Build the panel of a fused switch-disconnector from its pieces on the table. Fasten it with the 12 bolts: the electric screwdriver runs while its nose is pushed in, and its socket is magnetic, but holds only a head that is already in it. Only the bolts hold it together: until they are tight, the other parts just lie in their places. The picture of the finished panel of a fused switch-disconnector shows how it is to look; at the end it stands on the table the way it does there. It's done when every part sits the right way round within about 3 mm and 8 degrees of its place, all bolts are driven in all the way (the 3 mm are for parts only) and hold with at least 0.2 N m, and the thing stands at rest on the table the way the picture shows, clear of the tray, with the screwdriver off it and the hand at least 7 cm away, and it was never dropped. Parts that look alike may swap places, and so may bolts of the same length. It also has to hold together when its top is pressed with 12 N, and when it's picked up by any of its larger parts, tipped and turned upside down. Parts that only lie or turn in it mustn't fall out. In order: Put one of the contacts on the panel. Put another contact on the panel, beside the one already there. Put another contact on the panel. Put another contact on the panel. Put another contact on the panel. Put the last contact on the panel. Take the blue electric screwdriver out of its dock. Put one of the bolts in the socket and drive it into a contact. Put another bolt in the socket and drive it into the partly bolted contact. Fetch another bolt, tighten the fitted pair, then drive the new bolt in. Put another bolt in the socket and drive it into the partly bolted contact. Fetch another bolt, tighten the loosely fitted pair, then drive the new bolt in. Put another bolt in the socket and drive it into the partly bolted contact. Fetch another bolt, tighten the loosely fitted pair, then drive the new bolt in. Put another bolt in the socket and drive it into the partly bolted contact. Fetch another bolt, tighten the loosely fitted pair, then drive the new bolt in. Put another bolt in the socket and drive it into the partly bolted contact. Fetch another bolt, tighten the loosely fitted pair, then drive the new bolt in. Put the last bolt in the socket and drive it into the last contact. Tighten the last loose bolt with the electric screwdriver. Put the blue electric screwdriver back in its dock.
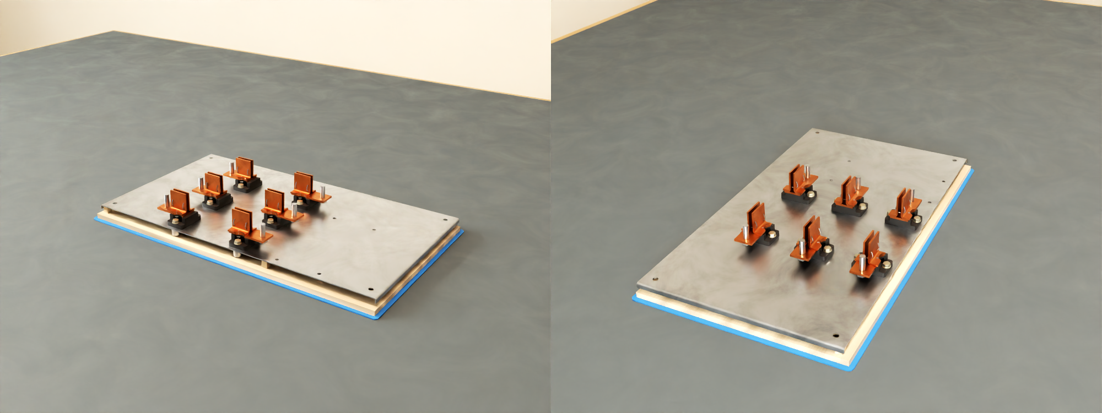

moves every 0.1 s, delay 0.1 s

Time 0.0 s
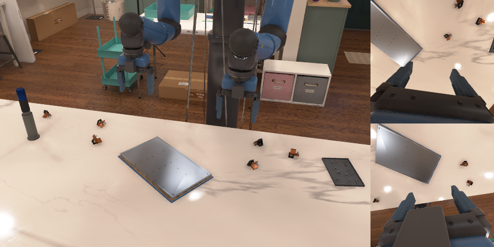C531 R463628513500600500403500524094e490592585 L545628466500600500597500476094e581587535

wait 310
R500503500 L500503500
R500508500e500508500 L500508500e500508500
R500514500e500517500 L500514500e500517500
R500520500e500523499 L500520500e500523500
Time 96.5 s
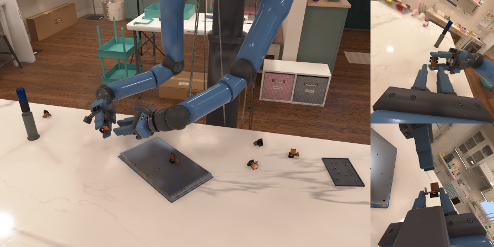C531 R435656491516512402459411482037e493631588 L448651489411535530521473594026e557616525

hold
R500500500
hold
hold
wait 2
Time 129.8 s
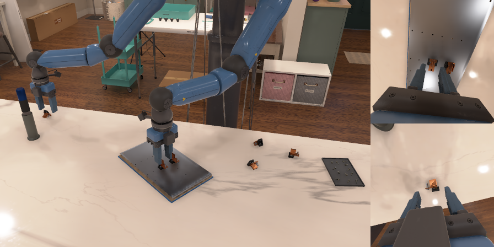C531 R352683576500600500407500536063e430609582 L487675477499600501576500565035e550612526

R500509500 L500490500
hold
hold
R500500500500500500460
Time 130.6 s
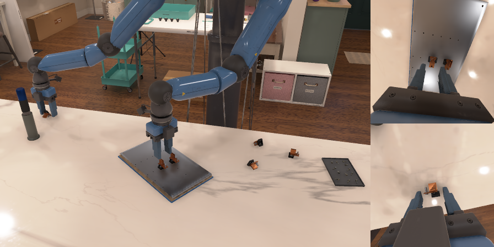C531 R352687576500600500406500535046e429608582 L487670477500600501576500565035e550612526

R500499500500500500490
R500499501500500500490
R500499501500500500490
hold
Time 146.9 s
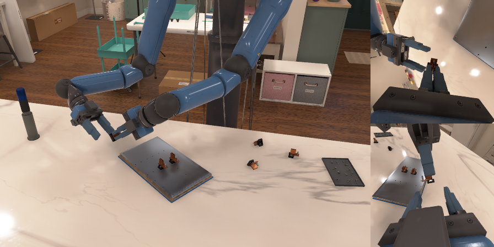C531 R436657489566548443449473418058e464626568 L449654483425562522550575457008e553612523

R495496505 L525512513507473480500
L526513512507473480500
L527512512508473480500
L527511512508473479500
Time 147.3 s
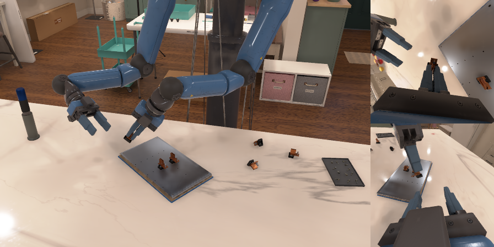C531 R434655491566548443449473418058e462625568 L459658487438579505577562485008e558619533

L528511513508473479500
L528510514508473479500
L527511516508473479500
L526511517508474479500
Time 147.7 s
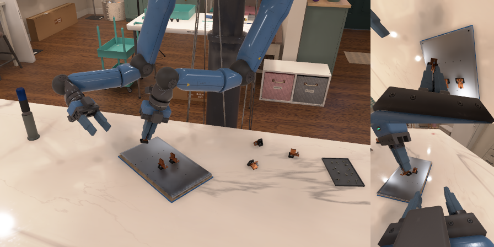C531 R434655491566548443449473418058e462625568 L473663493469595495590531531008e558620537

L523511514506477482500
L518511511505482486500
L512512507504490491500
L505512503502496496500
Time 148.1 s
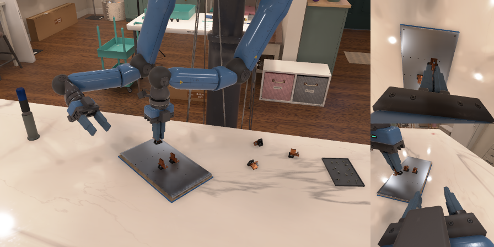C531 R434655491566548443449473418058e462625568 L483668499496600499578504563008e554619538

L501509501
hold
hold
hold
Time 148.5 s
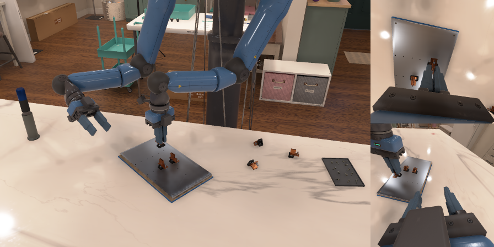C531 R434655491566548443449473418058e462625568 L484672500500600500575500566008e554619538

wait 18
L500503501
L500507501
L500511501
L500512500
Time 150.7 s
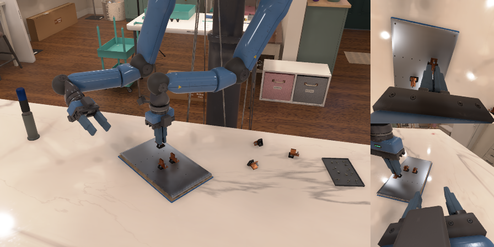C531 R434655491566548443449473418058e462625568 L484674500500600500576500565008e554619538

L500511500
L500509500
L500508500
L500506501
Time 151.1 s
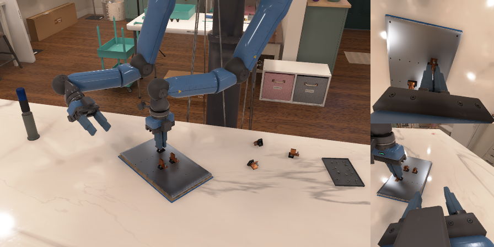C531 R434655491566548443449473418058e462625568 L484679500500600500576500565008e554619538

hold
L500503500
hold
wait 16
L500503500500499500526
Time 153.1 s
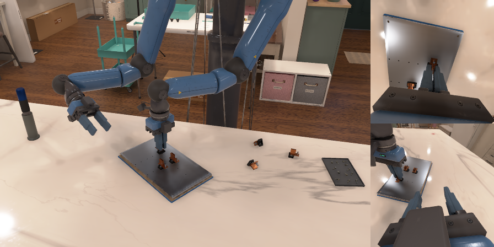C531 R434655491566548443449473418058e462625568 L484680500500600500576500565008e554619538

hold
hold
hold
L500503500
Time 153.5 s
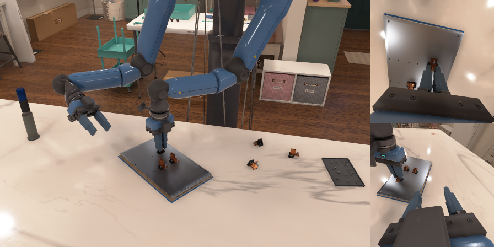C531 R434655491566548443449473418058e462625568 L484680501500600500575500566017e554619538

hold
hold
hold
hold
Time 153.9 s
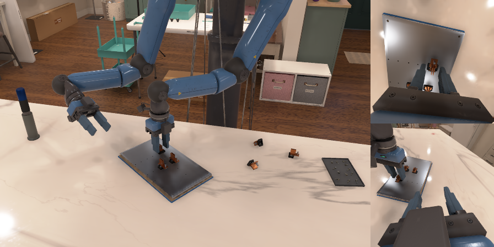C531 R434655491566548443449473418058e462625568 L483681500500600500575500566034e554619538

hold
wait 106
L500496500
L500488501
L503480501500501500528
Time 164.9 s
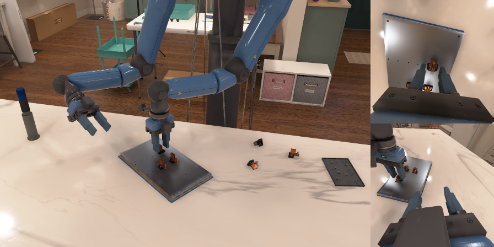C531 R434655491566548443449473418058e462625568 L484680500500600500575500566034e554619538

L510476499
L521480496500501500500
L537491493500502500500
L547501491500503500500
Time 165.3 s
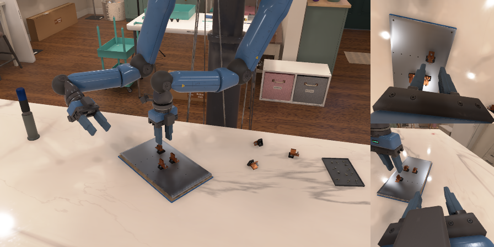C531 R434655491566548443449473418058e462625568 L486672500499600500576501565034e558621539

L550505490500503499500
L551505491500503499500
L551504492500504499500
R500500500 L551504492500504500500
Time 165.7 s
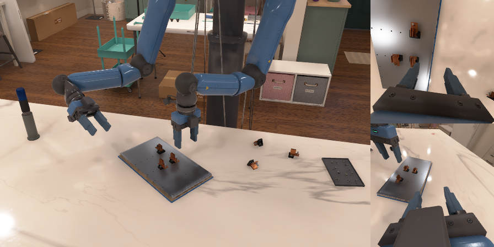C531 R434655491566548443449473418058e462625568 L506671496499600500578501562062e572627543

L551505492500503500500
L551505492500503499500
L551504492500503499500
L550504492500503499500
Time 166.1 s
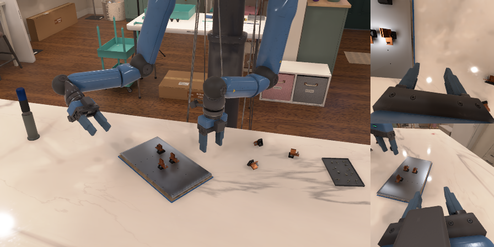C531 R434655491566548443449473418058e462625568 L532674492499600500582501557062e585630550

L550503492499503499500
L548503492499503499500
L543503493500503499500
L535503494500503500500
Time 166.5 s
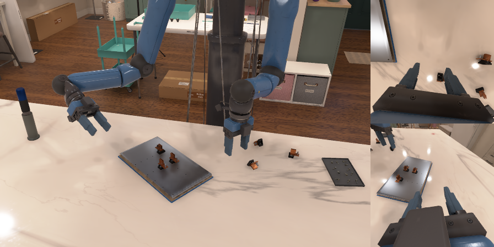C531 R434655491566548443449473418058e462625568 L554675489499600500585501553062e593631557

L525503495
L516502497
hold
hold
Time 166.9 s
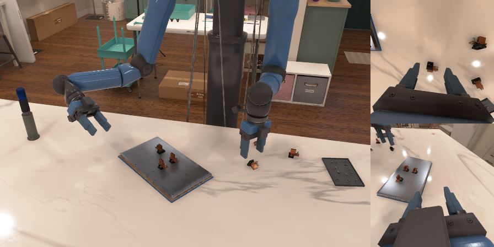C531 R434655491566548443449473418058e462625568 L565676487499600500586501551062e594631560

hold
hold
hold
hold
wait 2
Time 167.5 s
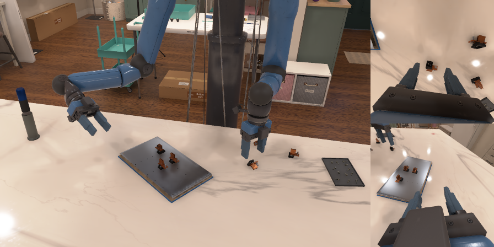C531 R434655491566548443449473418058e462625568 L566676487499600500586501551062e594631560

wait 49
L501504500500501500500
L500512501
L500517501
L500519501500501500500
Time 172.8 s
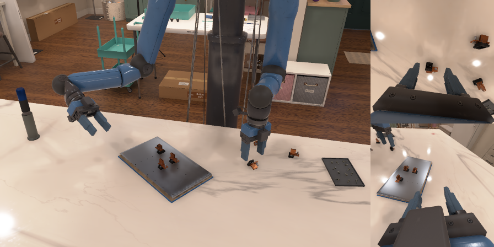C531 R434655491566548443449473418058e462625568 L566680487499600500586501550062e595631560

L500517500
L500515501
L501510501
hold
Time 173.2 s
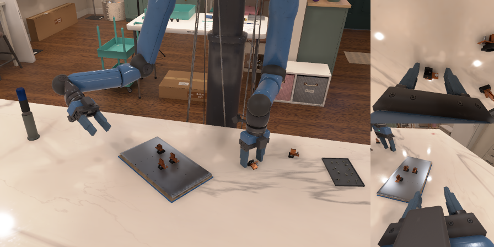C531 R434655491566548443449473418058e462625568 L566687487499600500587501549062e595631561

L500500500
L500500500500500500460
L500500500500500500460
L500500500500500500460
hold
L500499500500500500460
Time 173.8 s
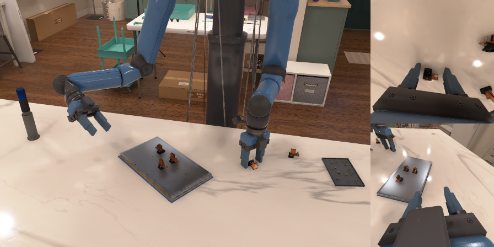C531 R434655491566548443449473418058e462625568 L566687487499600500587501549049e595631561

L500499500500500500464
hold
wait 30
R502500499501500499468 L500497500
R508499495506502498500 L500489500
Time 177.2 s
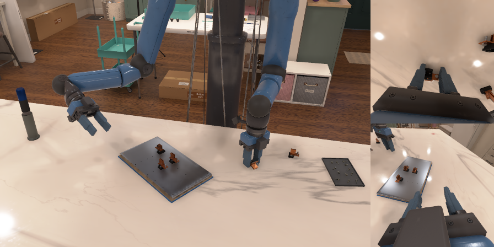C531 R434655491566548443449473418058e462625568 L566687487499600500587501549035e595631561

R517499489513505496500 L499481500499501500500
R526499483520507493500 L497474498499503501500
R534499479526509491500 L494472494498508504500
R539498477529510490500 L488478488495516509500
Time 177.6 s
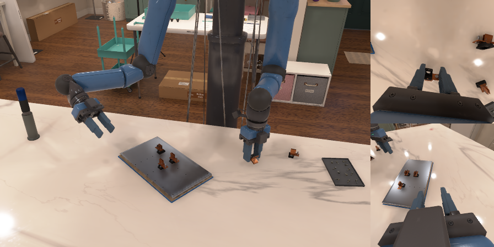C531 R439655488566553447444487418043e465626566 L565681487499600499587501548035e595631561

R541496476531510489500 L482485483492522513500
R541496475532511489500 L479490480491526515500
R541496475532511489500 L478492478490528515500
R542496475532511489500 L478493479490529516500
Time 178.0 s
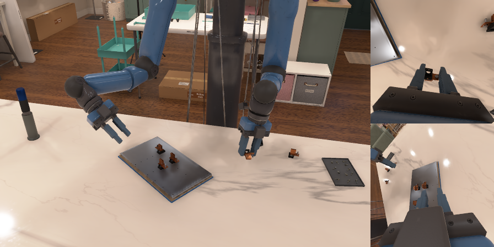C531 R456654477568563463434531432026e468624558 L559673481483598492596518523035e594631559

R542495475532511489500 L478492480490529516500
R542494475532511489500 L478492482490529516500
R542494475532511489500 L478493482490529516500
R542493475532511489500 L478492483490529516500
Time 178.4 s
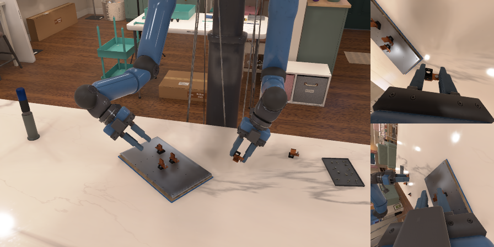C531 R477652465575564486435571473026e469619544 L548669471454588492586543471035e593631552

R542493475532511489500 L479491484490529516500
R541492474531511490500 L479492484490529516500
R540493475529511490500 L478492483490529516500
R536497481522509492500 L479490483489529516500
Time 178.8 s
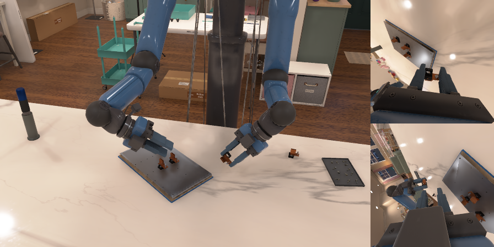C531 R496649453584554502447582522026e471608528 L538666464433574506552552432035e591629539

R530502488515506495500 L480490484489529516500
R522505495507503498500 L481491485490528516500
R514505499502501499500 L483492485491527515500
R506504501 L486494486491525513500
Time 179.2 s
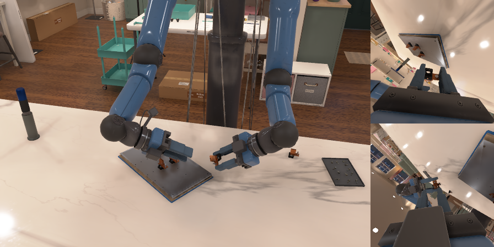C531 R510649447589546507457577546026e475599518 L529662456424558528504547412035e587621518

L489495489492520510500
R500500500 L492497493495514507500
L495498496497510505500
hold
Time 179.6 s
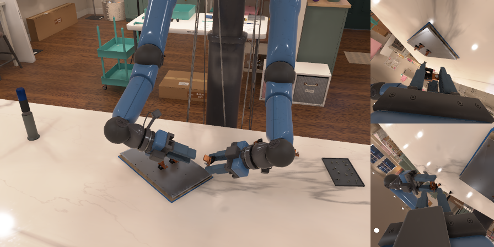C531 R511650447589545507457577547026e475599518 L524660451426550545469535411035e582607499

L500499500499501500500
hold
hold
hold
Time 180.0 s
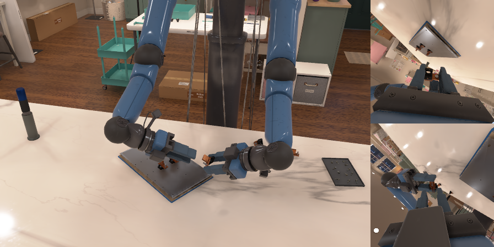C531 R512650448589545507457577547026e475599518 L524659451427549548465533412035e581604496

hold
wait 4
L500500500
hold
hold
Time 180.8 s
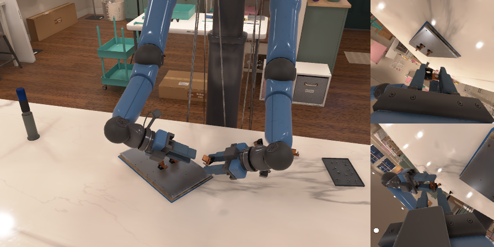C531 R511650448589545507457577547026e475599518 L524660451427549548465533412035e581604496

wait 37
R505503501
R512506501
R516508502
R516508502
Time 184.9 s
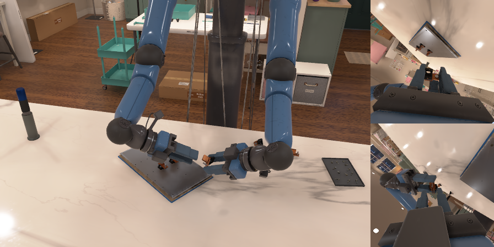C531 R514652448589545507457577547026e476600518 L523660451427549548465533412035e581604496

R514507501
R510505501
R506503501
hold
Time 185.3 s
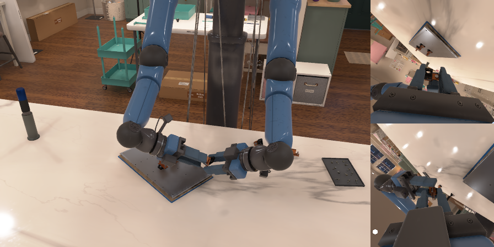C531 R520655448589545507457577547026e479600518 L524660450427549548465533412035e581604496

hold
R500499500499500500480
hold
R500500500500500500500
